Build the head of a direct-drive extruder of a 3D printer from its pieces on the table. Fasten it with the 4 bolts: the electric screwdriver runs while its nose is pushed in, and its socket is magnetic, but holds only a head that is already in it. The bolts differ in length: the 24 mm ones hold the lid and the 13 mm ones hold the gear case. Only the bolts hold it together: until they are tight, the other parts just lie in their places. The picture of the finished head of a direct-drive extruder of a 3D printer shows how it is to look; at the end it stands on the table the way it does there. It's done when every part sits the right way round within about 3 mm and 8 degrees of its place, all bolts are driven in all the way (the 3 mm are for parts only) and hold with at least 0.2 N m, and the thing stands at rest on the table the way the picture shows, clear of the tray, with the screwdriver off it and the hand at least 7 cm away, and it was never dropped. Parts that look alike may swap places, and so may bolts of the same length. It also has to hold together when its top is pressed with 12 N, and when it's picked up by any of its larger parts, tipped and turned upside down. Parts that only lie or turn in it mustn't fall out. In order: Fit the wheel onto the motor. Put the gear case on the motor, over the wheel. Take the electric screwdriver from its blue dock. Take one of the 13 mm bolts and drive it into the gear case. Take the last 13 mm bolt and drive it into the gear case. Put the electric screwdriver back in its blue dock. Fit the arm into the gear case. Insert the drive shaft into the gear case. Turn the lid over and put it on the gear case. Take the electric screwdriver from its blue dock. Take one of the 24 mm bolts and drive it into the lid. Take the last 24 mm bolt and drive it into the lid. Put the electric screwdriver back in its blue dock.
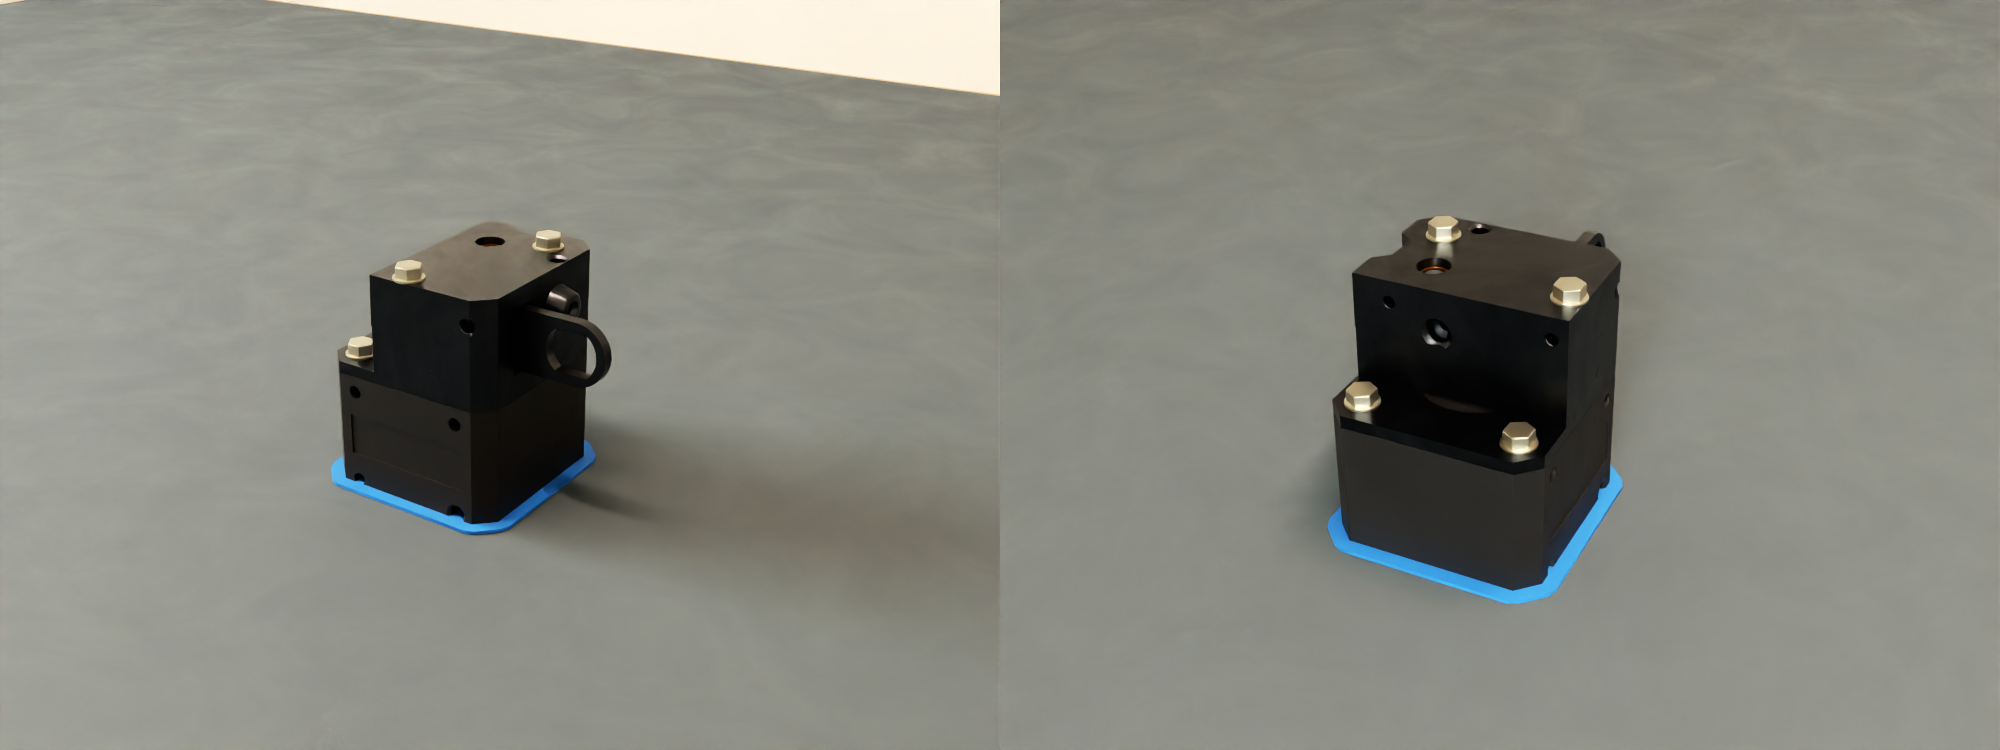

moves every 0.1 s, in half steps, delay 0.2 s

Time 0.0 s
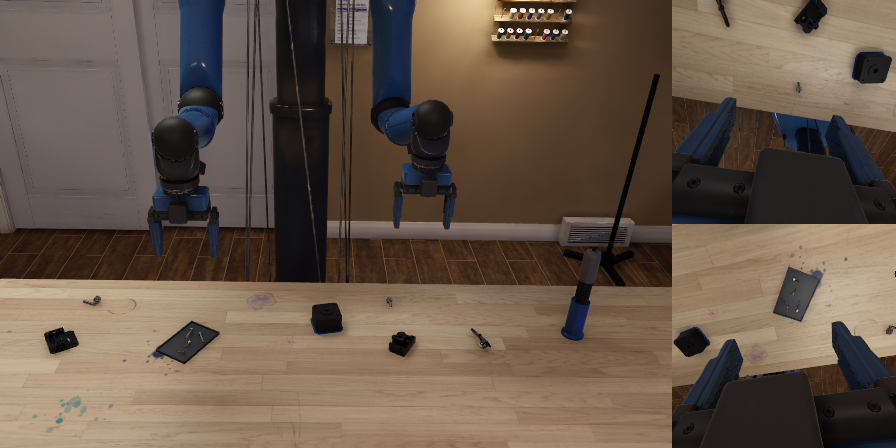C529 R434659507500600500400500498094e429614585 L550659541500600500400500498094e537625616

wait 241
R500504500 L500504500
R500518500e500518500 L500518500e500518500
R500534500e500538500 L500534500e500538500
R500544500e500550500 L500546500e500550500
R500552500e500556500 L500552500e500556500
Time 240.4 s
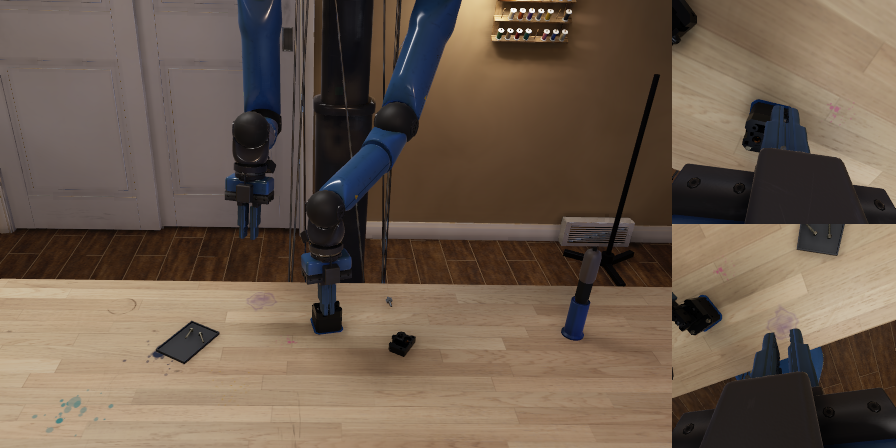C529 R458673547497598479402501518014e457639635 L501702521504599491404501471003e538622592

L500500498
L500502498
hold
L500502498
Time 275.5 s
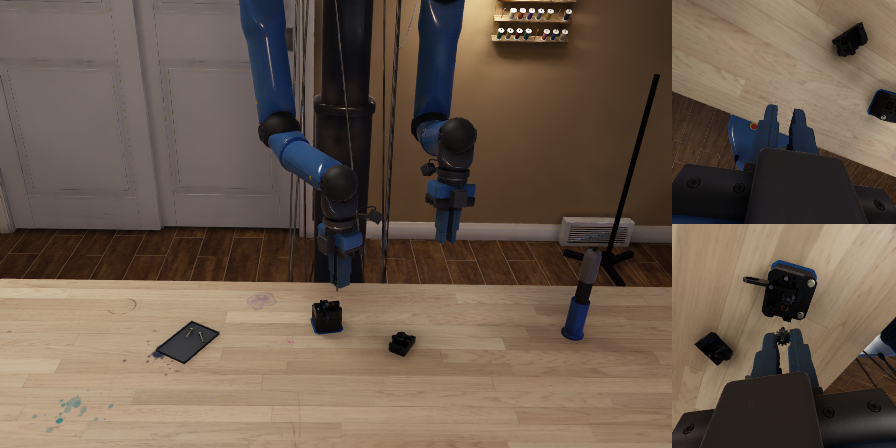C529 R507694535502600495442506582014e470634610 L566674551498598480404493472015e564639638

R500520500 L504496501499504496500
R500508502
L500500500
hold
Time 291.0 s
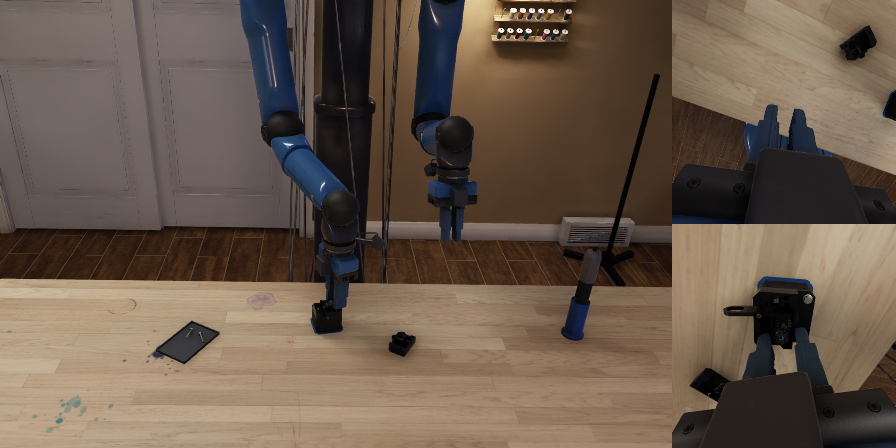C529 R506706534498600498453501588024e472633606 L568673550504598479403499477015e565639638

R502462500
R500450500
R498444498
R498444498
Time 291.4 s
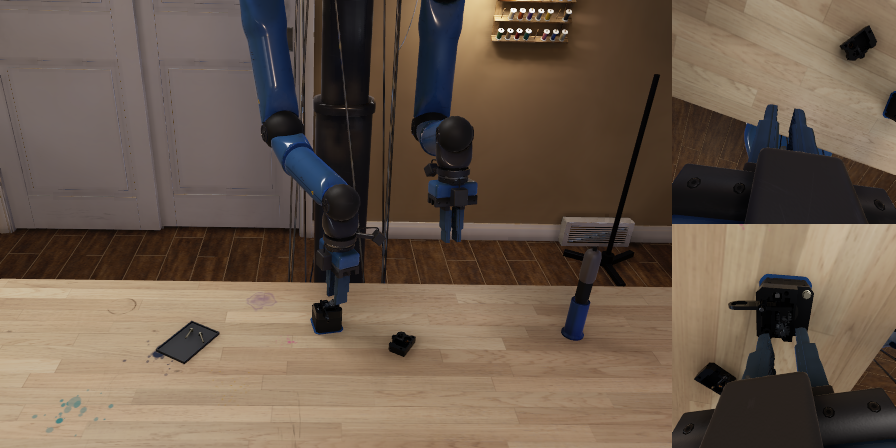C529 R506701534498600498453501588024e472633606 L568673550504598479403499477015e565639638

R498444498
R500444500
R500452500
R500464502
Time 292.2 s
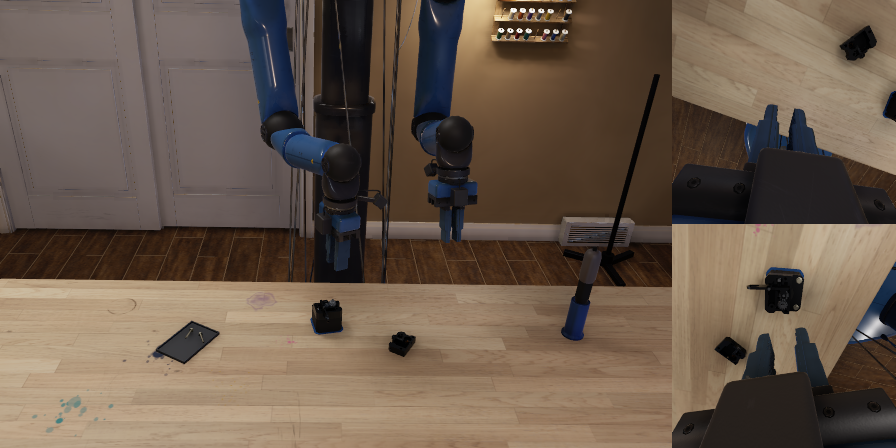C529 R506681534498600498453501588024e472633606 L568673550504598479403499477015e565639638

hold
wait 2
R500506500 L500506500
R500520500e500522500 L500520500e500522500
R500536500e500542500 L500536502e500542498
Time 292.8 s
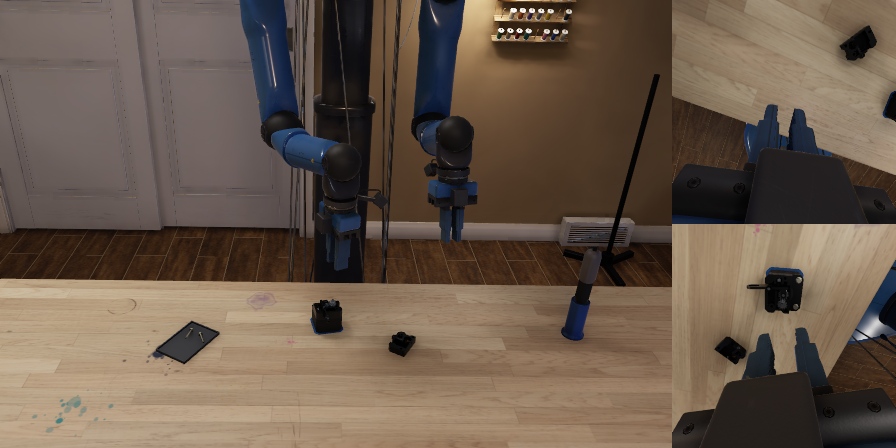C529 R506681534498600498453501588024e472633606 L568673550504598479403499477015e565639638

R500544500e500550500 L500544500e500550498
R500540500e500544498 L500540500e500544498
R500528500e500532500 L500528500e500532498
R500512500 L500512500
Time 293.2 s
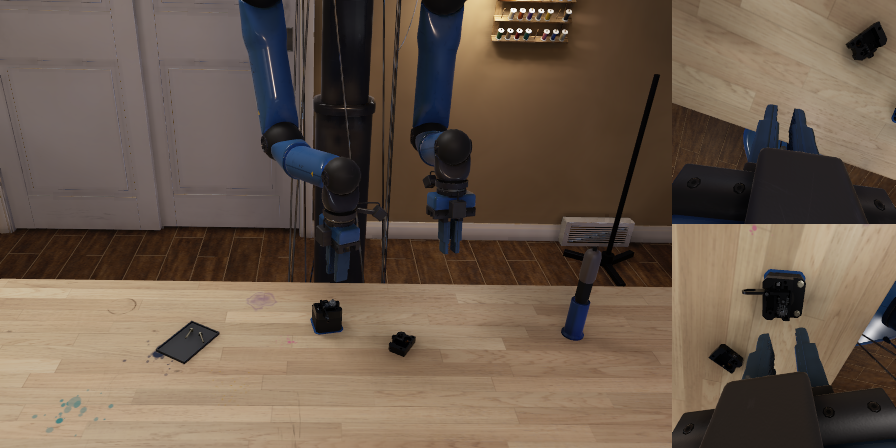C529 R506689534498600498453501588024e472640606 L568682550504598479403499477015e564646638

hold
hold
hold
hold
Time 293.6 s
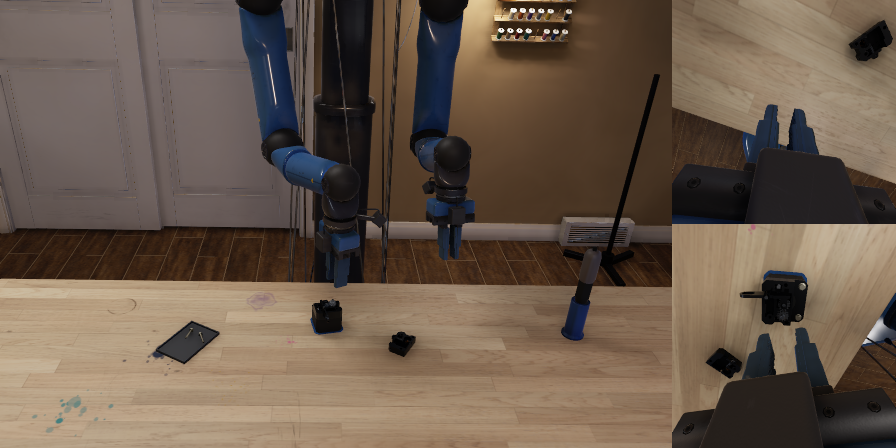C529 R506692534498600498453501588024e472644606 L568684550504598479403499477015e565650638

hold
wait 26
R498500500 L498500500500500500503
R486498502498494498500 L493502493500504500500
R470494505496488499500 L485506482502512498512
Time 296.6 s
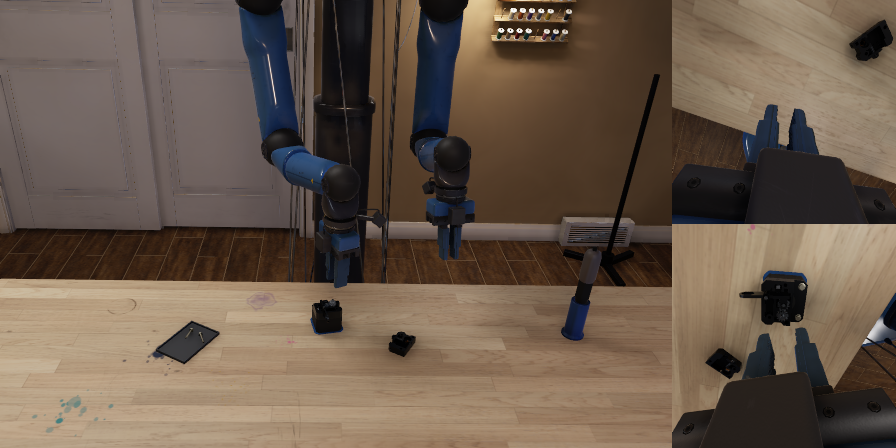C529 R506692534498600498453501588024e472644606 L568684550504598479403499477015e565650638

R449492509494478499500 L472514468502520498500
R429492514491468497500 L464520456502528498513
R416490517490464500500 L458524446504534497500
R408490518490462502500 L455528439504536497510
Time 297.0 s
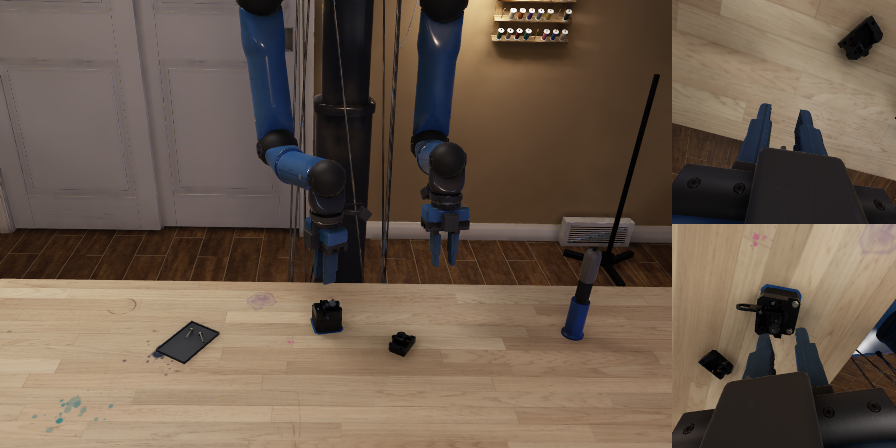C529 R497690536500600494442505581024e468646610 L564687545503598480401501488034e564650634

R405490516490462504500 L452528435506536497500
R403490517493464505500 L450528436508536497509
R401488517493464507500 L450530434508536497500
R402488519493464509500 L450532436510534498500
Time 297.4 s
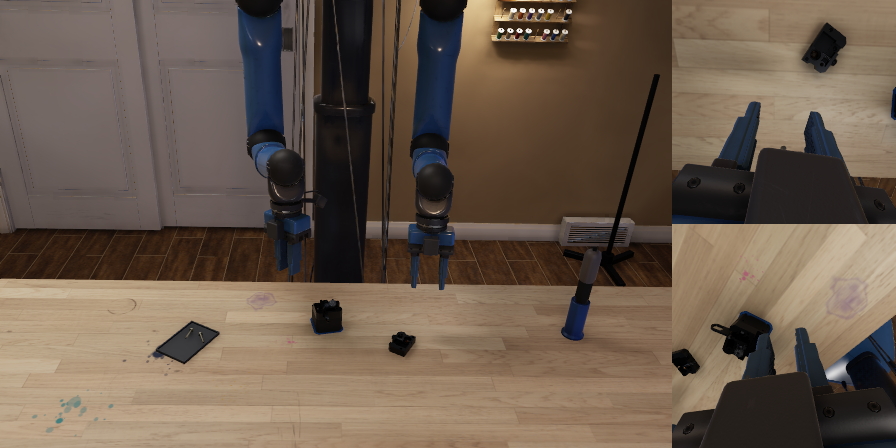C529 R477688539502599487421510561024e460649622 L554693531501599483401503516055e563648621

R402490521494466511500 L451528439514534498500
R406492520494468511500 L454528445518532497500
R412492519496472511500 L467536459514522498500
R418494518498474511500 L482544477508514499505
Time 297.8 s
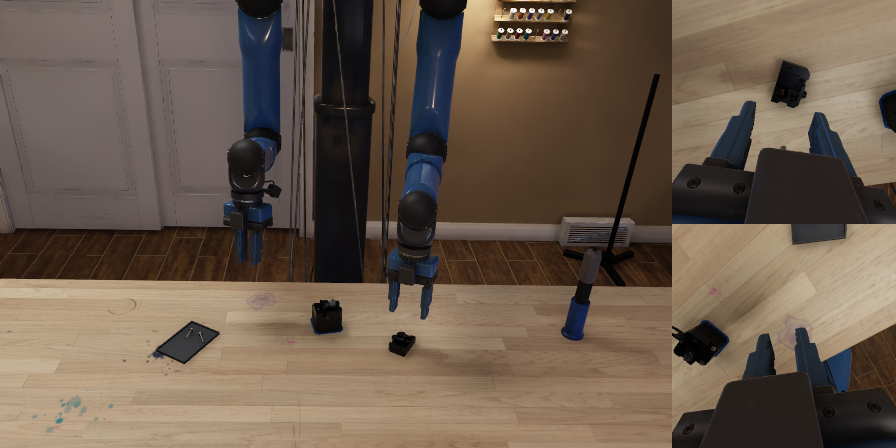C529 R455686543500598482408507537024e457650630 L543700517500600493409503542057e558642602

R438496515500480510500 L494540491
R459494511499488508500 L500528498
R479496506499494504500 L502516502
R492498501 L502504502500500500497
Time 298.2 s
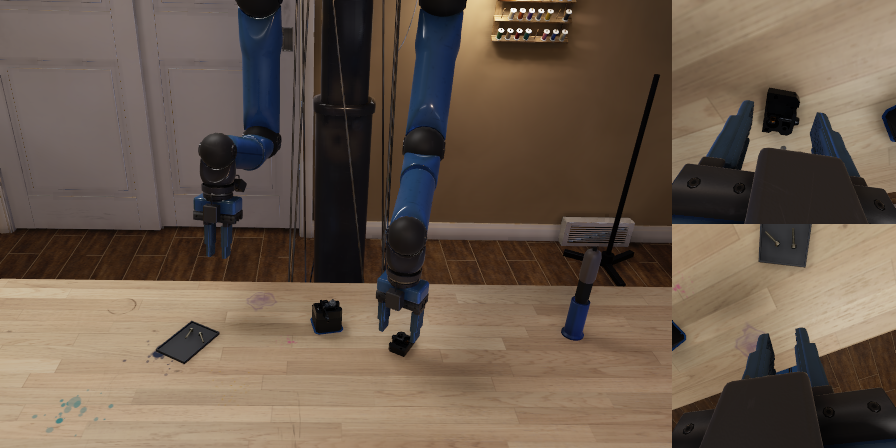C529 R439684547497598480402502520024e456650633 L539709512501600499413501550062e554635589

L500500500
hold
hold
hold
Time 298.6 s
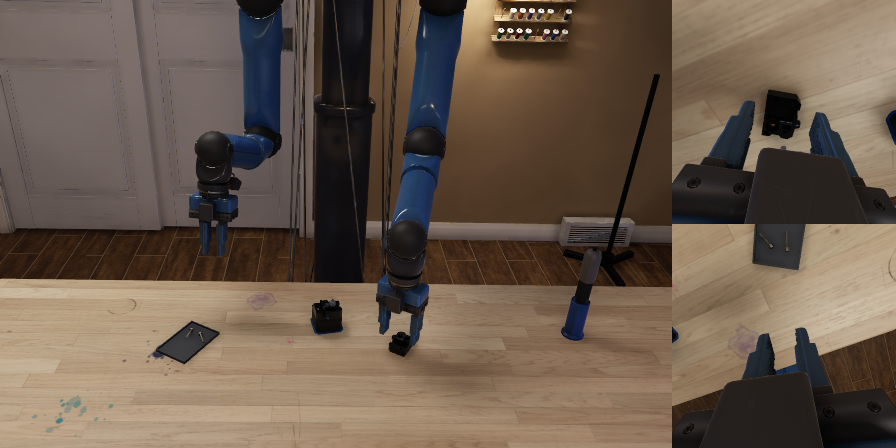C529 R438684547497598479402501519024e456650634 L539710512501600499413501550059e554634589

hold
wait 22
L500500500500500500497
L500508500
L500518500500500500494
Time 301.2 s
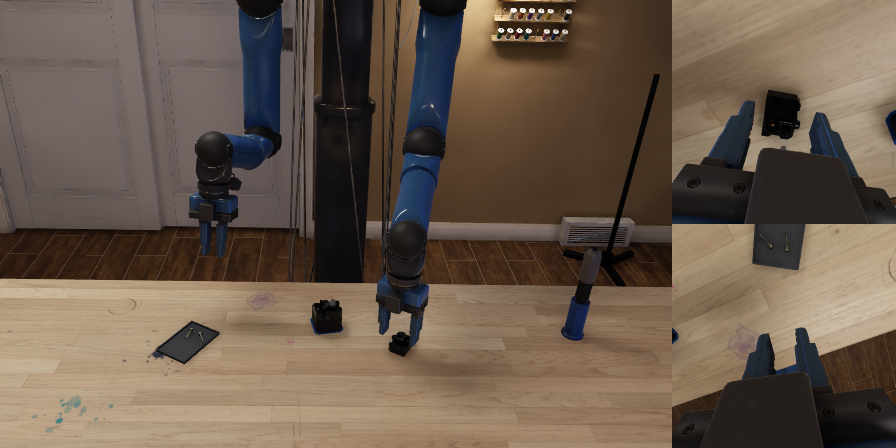C529 R438684547497598479402501519024e456650634 L539710512501600499413501550059e554634589

L502526500
L502528500
L502524500
L502520500
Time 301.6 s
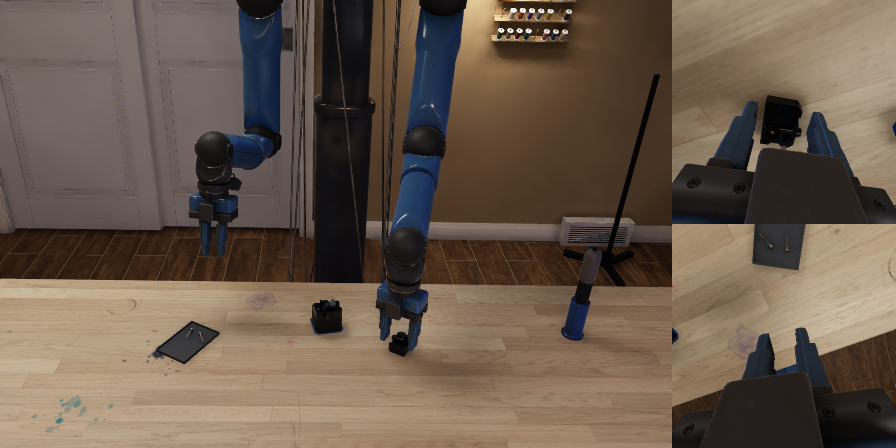C529 R438684547497598479402501519024e456650634 L540715512501600499413501550053e554633587

L502512502
hold
hold
hold
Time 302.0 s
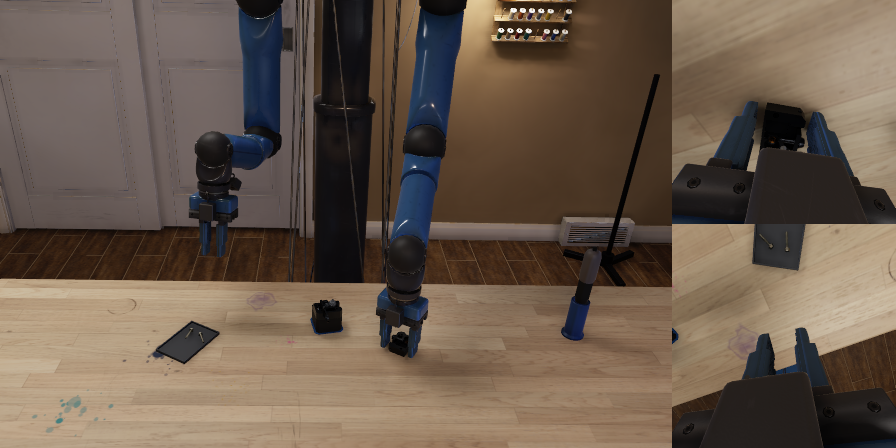C529 R438684547497598479402501519024e456650634 L540718512501600499413501550053e554632586

L500500500500500500460
L500500500500500500460
L500500500500500500460
hold
L500498500500500500490
L500498500500500500490
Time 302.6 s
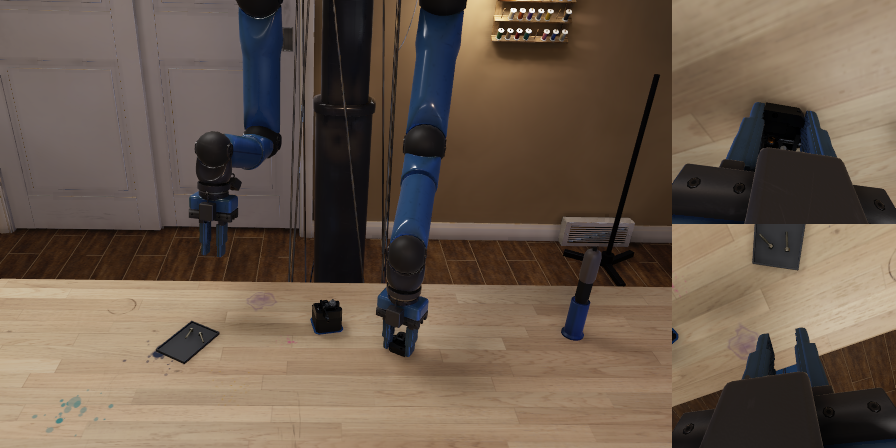C529 R438684547497598479402501519024e456650634 L540718512500600499413501550039e554632586

L500500500500500500490
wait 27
R504500499500498498503 L500492500
R510500498499494494500 L498478500
R518500497498488486509 L496460501
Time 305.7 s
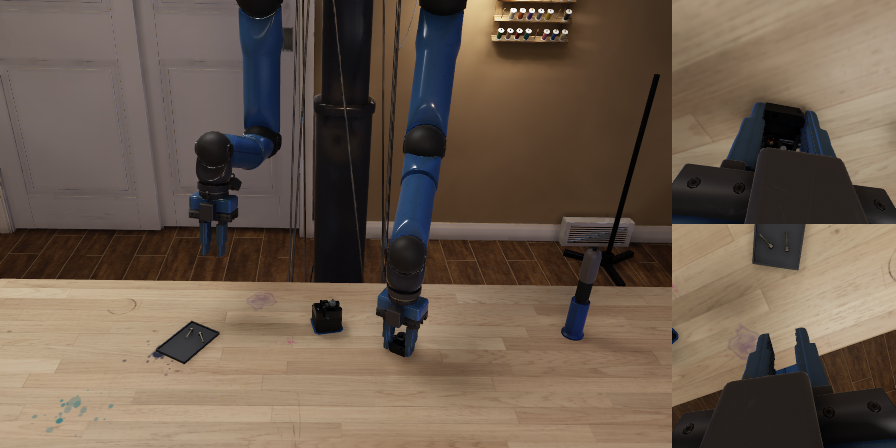C529 R438684547497598479402501519024e456650634 L540718512500600499413501550039e554632585

R528502497496482478500 L496444503499498504500
R536502496496476474509 L487440508496490515500
R542500495493470469500 L470450515495478531500
R546500494492468465508 L457458522496470545500
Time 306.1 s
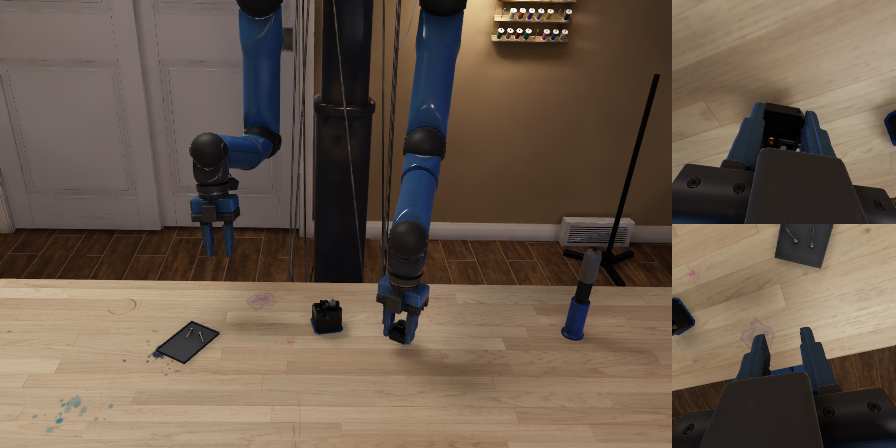C529 R443685546511597478401513508040e456650633 L539708512498600498413499548039e555635589

R546500496490470465500 L451462525501468551500
R544498494490470463508 L450462525507468554500
R544498494489470461500 L448460527512470555500
R541496493487472462507 L448460529517472554500
